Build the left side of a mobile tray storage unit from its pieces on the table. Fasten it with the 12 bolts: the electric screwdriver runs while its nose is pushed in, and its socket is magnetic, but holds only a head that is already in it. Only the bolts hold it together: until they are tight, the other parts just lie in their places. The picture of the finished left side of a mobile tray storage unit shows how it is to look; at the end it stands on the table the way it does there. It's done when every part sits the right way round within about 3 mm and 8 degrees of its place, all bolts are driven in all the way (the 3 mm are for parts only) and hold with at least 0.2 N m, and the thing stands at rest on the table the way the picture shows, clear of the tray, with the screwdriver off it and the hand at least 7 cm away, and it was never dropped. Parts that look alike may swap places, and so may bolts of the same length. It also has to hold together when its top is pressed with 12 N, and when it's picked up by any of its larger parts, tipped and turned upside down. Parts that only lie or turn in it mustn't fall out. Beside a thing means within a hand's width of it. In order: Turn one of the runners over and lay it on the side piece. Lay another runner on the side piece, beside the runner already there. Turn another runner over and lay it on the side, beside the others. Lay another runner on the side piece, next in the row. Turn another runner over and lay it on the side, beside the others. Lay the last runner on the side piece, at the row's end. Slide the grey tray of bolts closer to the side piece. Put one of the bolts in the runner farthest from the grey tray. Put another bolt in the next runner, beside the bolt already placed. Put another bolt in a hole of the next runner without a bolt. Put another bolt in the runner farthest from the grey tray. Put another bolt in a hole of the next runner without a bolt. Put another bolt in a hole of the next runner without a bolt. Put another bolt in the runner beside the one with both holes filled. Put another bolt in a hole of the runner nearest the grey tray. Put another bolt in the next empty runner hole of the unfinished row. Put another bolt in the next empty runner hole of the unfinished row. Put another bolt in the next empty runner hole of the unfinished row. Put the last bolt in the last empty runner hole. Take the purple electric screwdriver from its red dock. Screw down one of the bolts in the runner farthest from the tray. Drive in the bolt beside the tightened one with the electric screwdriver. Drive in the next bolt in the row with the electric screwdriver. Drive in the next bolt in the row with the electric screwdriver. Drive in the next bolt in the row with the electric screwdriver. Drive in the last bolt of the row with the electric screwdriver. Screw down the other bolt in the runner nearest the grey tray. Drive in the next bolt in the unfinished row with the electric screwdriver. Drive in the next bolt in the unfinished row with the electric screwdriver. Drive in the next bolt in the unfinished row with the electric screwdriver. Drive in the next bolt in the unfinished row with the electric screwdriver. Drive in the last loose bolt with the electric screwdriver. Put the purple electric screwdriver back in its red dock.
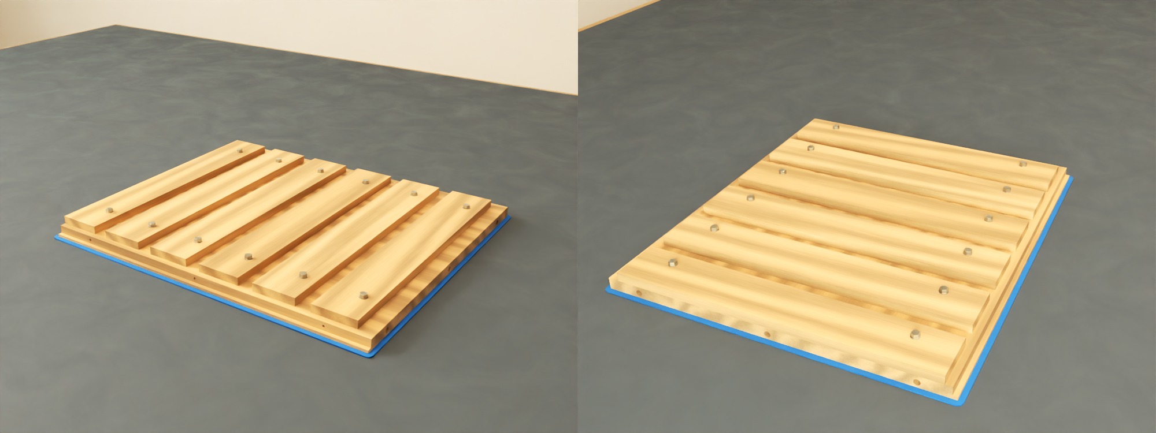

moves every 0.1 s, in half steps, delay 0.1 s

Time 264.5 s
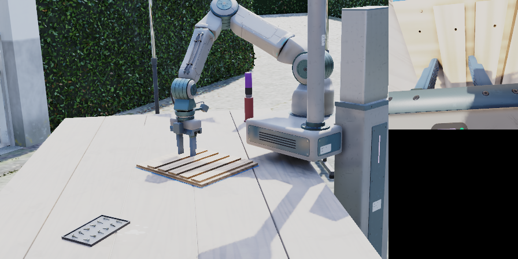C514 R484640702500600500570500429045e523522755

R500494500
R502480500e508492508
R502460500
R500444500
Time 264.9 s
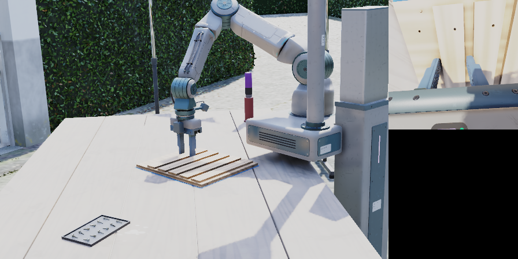C514 R485638702500600500570500429043e524521755

R496432499
R496424501
R498430500
R502446500e526476506
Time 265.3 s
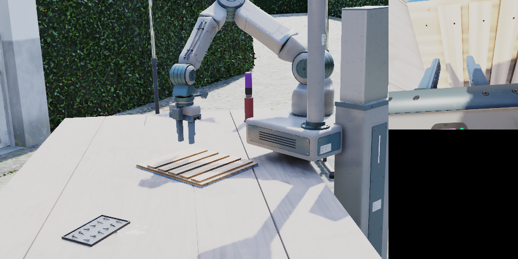C514 R484625701500600500570500429043e530514756

R501466498
hold
R500496500
hold
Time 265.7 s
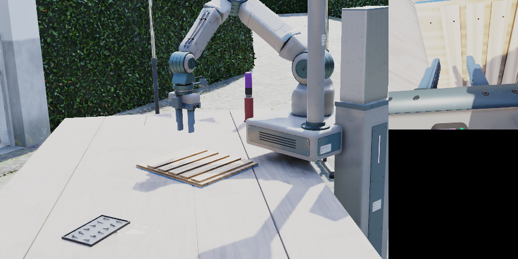C514 R485617701500600500570500429043e534510757

hold
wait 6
B496500499
R501500504 B486500496
R502498508500502500500 B472500491
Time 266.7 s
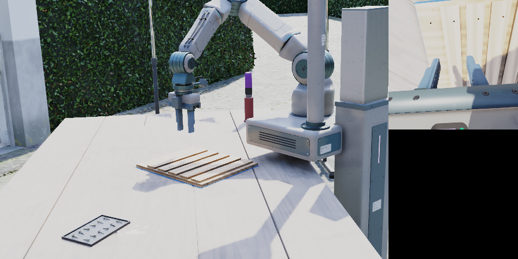C514 R485617701500600500570500429043e534510756

R503498512 B458501487
R503498514500504500500 B446501483
R503500514500504500500 B438501482
R502500510 B434501481
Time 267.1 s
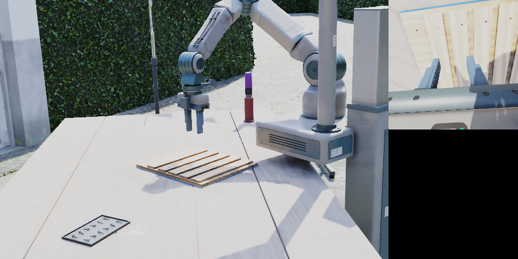C514 R494617696501600500567500425043e546510748

R502500508 B434501480
R500500508500502500500 B437501480
R500500502 B443501483
R499500496500500500500 B453501485
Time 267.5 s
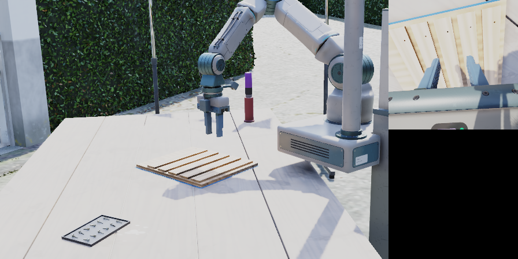C514 R510617683500600500561500421043e565510731

R498500492500498500500 B465500489
R495500489500496500500 B480500495
R494500483500496500500 B492500501
R494502477500494500500 B496500511
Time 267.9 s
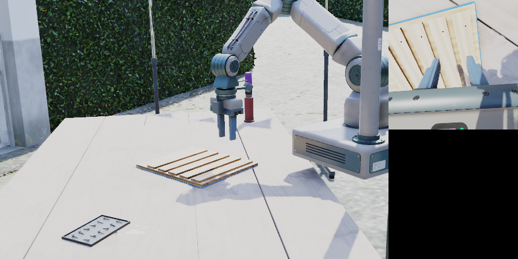C514 R519617672500600500559500420043e575509719

R497502470500492500500 B493500525
R497500453500488500500 B488500542
R498498441500486500500 B483499555
R498500441500488500500e473510474 B480499566
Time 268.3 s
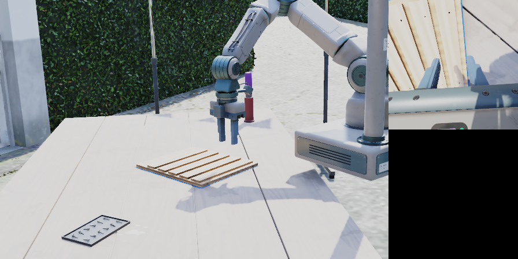C514 R519617657500600500568500427043e570510710

R502498448500488500500 B477499573
R504498458500490500500 B475498578
R507500469500492500500 B474498582
R507500478 B474498582
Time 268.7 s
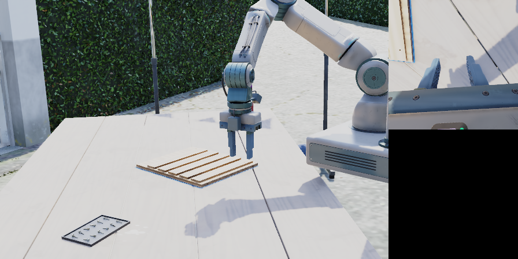C514 R527617617501600500586500448043e562512683

B476498578
R499500506 B477498572
R494500516500502500500 B480499563
R488500528500506500500 B483499551
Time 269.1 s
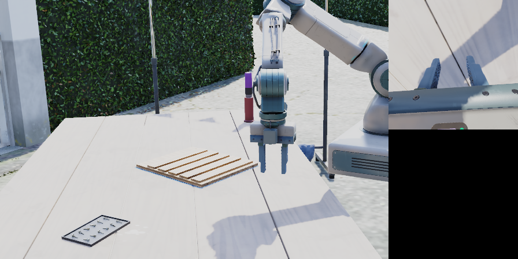C514 R546617583500600501595500470043e563512656

R482498537498510500500 B488499538
R478500545498512500500 B492499524
R473500548500512500500e506496540 B498500510
R472500546500512500500 B506500505
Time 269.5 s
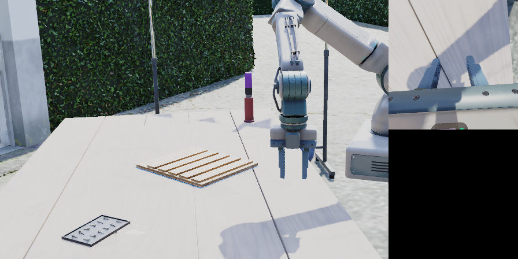C514 R555617574500600500597500476043e568511648

R481500533500508500500 B518500510
R496500509 B531500521
R507500486500496500500 B543501531
R514500474500492500500 B552502539
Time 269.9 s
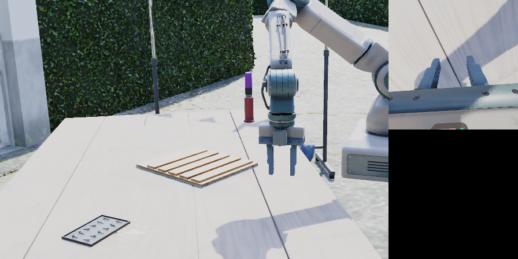C514 R547617581500600500596500473043e563510653

R517500475500492500500 B560502544
R516500480500494500500 B566503546
R511500487500496500500 B570503548
R508500492 B572503550
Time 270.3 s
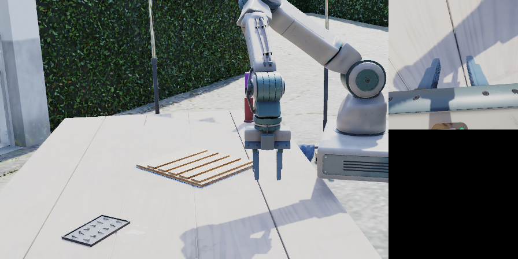C514 R537617572499600500599501489043e540510647

R507500494500498500500 B571503548
R502500500 B567503546
R497500503 B560502542
R493500506500502500500 B552502536
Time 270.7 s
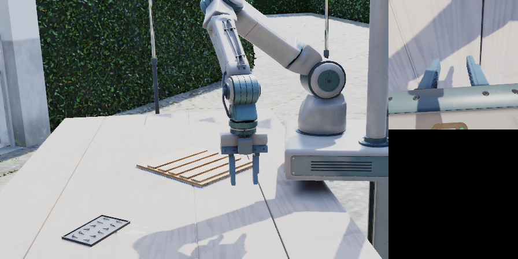C514 R521617566500600500600500504043e514510639

R488500509500504500500 B543501529
R484500512500506500500e491504515 B532501522
R479498515500508500500 B520501512
R478498518500508500500
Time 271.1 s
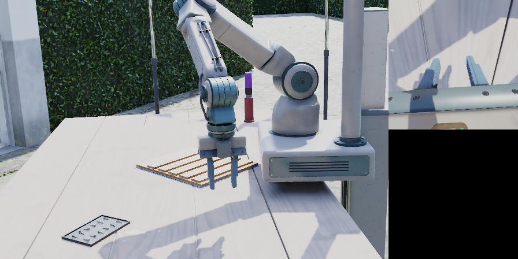C514 R509617562500600500599500510043e496510636

R478500520500508500500
R482500517500506500500
R487500514500504500500
hold
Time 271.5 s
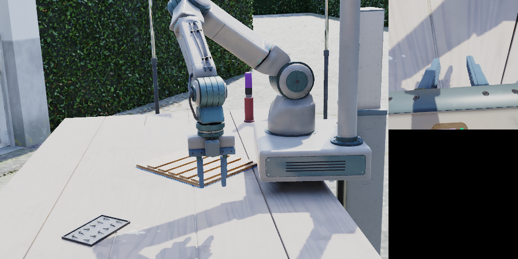C514 R503617565500600500600500506043e494510639

hold
hold
hold
R500500498
hold
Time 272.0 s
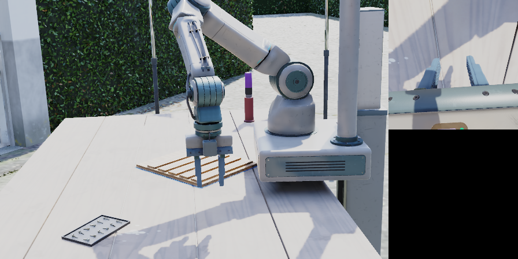C514 R502617566500600500600500505043e494510640

R500500500 B500500500
hold
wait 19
R500500500500500500515
R498494492500504500500
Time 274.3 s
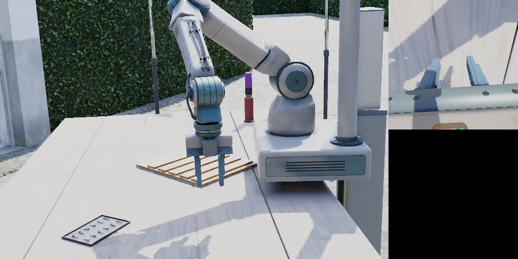C514 R502617566500600500600500505043e494510640

R493484479500510500500
R487474458500518500500
R486466442500526500500
R485462430500534500500
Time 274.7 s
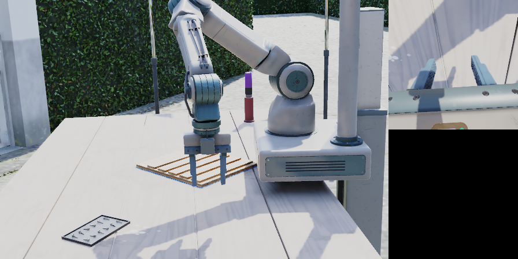C514 R501615562500600500600500499058e494510637

R484462426500536500500e511508452
R483468424500538500500
R483478422500538500500
R484490419500538502500
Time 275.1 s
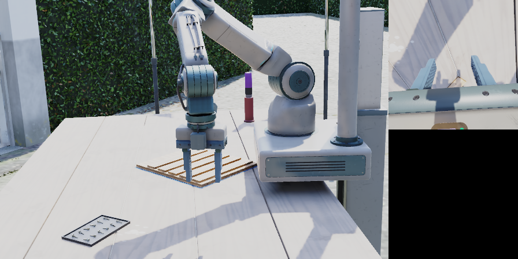C514 R498607548500600500597500474058e497511628

R485502421500538502500e508534434
R482512420498538500500
R478518421498538500500
R478528419500538500500
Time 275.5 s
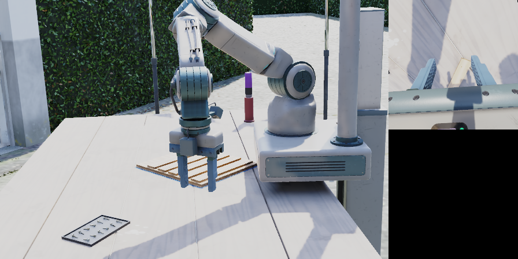C514 R494607532500600501586500450058e499518614

R480538418500538500500
R483546424498536500500
R487550431499534502500
R491546447499526502500
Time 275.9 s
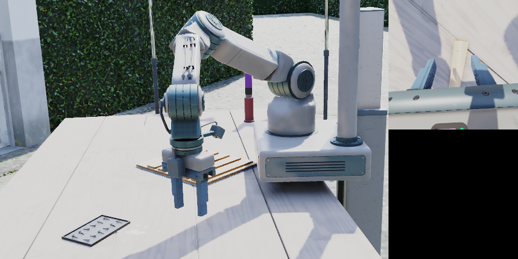C514 R490614515501600501570500429058e502530599

R490536461500518500500
R491520480498512500500
R496508491
hold
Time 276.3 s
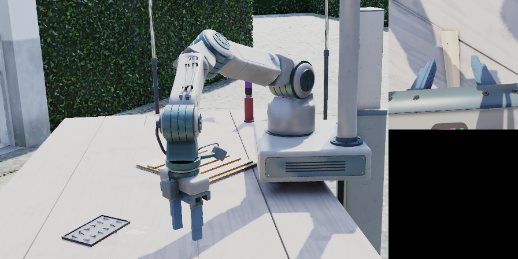C514 R488621507501600501559500419058e505539590

hold
hold
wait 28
R500502500
R490514494
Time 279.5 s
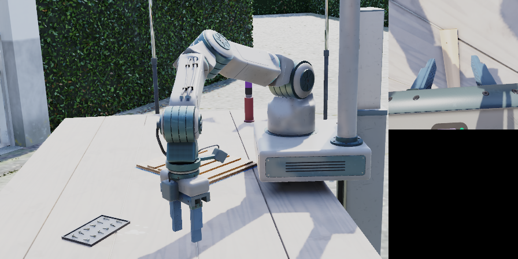C514 R488622507500600500558500419058e505539590

R476530487500502500500
R463550482
R458564481500504500500
R466568486
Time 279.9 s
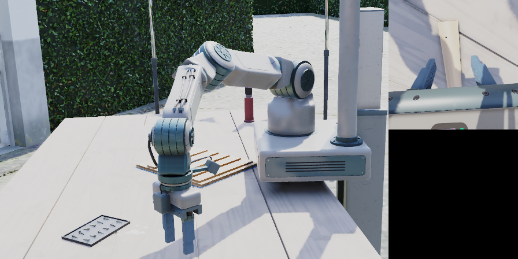C514 R483629504500600500558500418058e506546587

R477562489
R488546495
R495532497
R500516498
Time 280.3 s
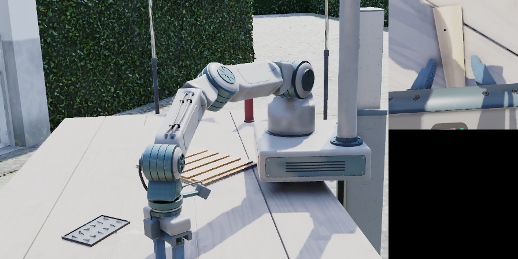C514 R479640502501600500557500418058e508559583

R500506500
hold
R500500500500500500460
R500498500500500500460
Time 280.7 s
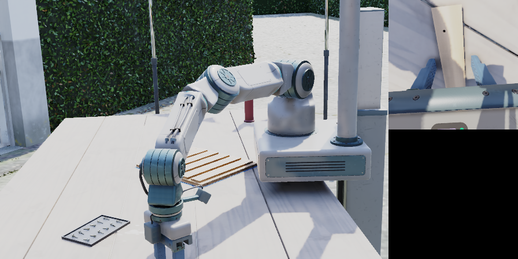C514 R479641502500600500557500418058e508560582

R500500500500500500460
R500500500500500500490
R500500500500500500490
R500500500500500500490
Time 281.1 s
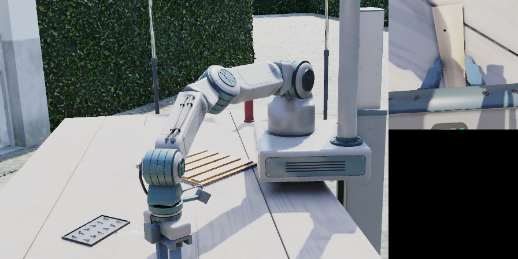C514 R479641502500600500557500418037e508560582

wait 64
R500498502
R500486500e495496503
R499468502500502500500
R494444518500508500500
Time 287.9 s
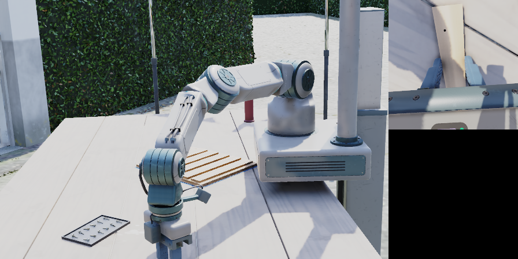C514 R479641502500600500557500418037e508560583

R494430541500516500500
R491436564500526500500
R493462580500534500500
R493486588502538500500
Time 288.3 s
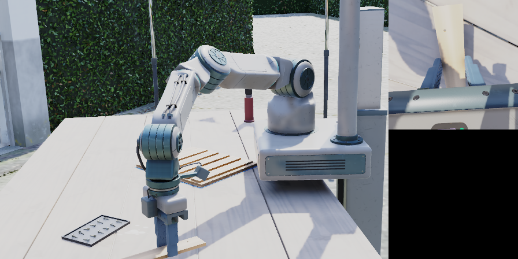C514 R478629509500600500548500412037e502546590

R492492591501540498500e470438571
R492494593500540498500
R490496593500538500500
R492498591500538500500
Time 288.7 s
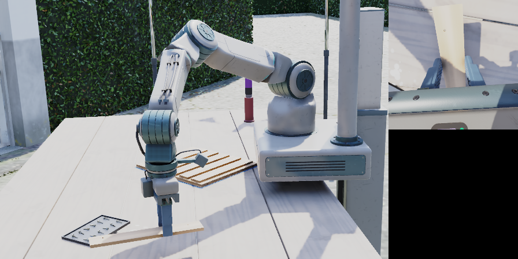C514 R476627527500600500522500403037e496532605

R493500586502540500500e492454558
R493502588502540500500
R495500588500538500500
R495498590500538500500
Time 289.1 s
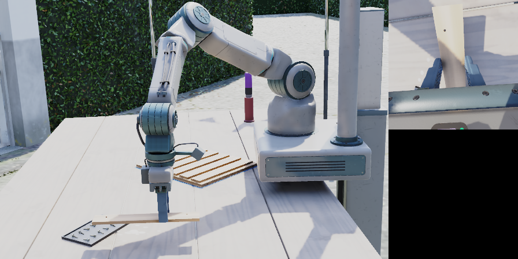C514 R474627545500600500495500400037e494521617

R493500590500540500500
R493500590500540498500
R493498590500540498500e507464552
R493498590502538500500
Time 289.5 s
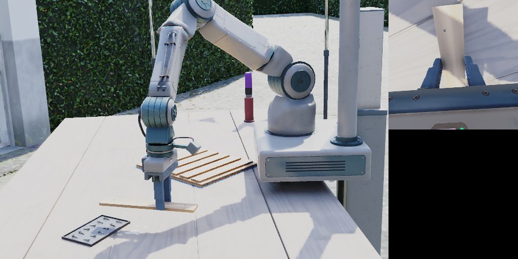C514 R473627563500600500468500405037e496512627

R494502592502538500500
R493504590500538500500
R493502590500540500500e513472544
R491500589500540500500
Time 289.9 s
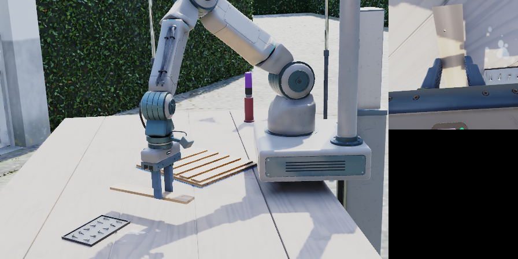C514 R472627582500600500444500417037e499505636

R491498587502540500500
R491498587502538500500
R492500591502538500500
R492502593500540500500e513482546
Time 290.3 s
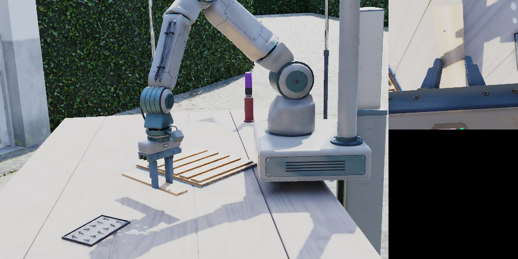C514 R470627599500600500423500436037e502500644

R492500593500540500500
R492500593500538500500
R490500591500538500500
R491500589500540500500
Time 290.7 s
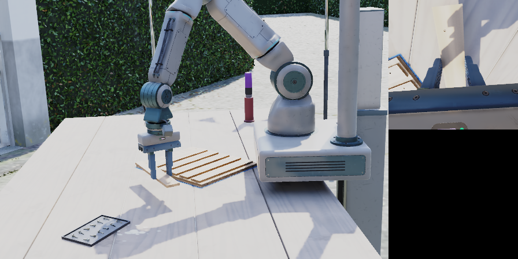C514 R469627618500600500409500459037e504497653

R491496589502540500500
R495496588502538500500e514490540
R495496588500538500500
R493498588500540502500
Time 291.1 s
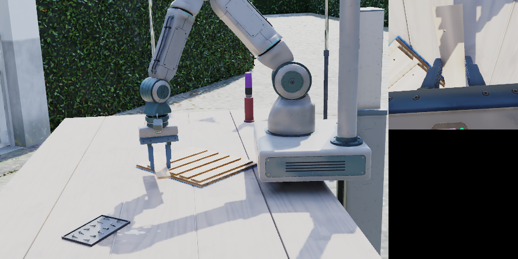C514 R467627635501600500401500486037e507494661

R491500589500540500500
R489502589502538500500
R486502594500538500500
R490500591500540500500e507502544
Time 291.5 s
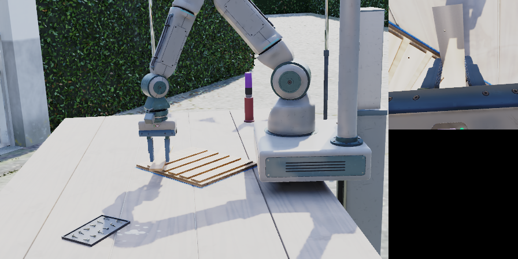C514 R466627653500600500401500514037e509494668

R493498590500540500500
R493498590502538500500
R491500589502538500500
R491502589500540500500
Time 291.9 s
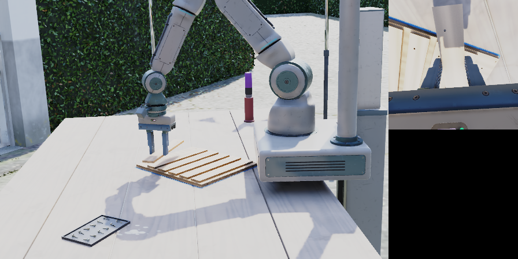C514 R464627672500600500408500540037e511494677

R492504591500540502500e505510544
R494510586500536502500
R498520577500532500500
R499530554500524500500
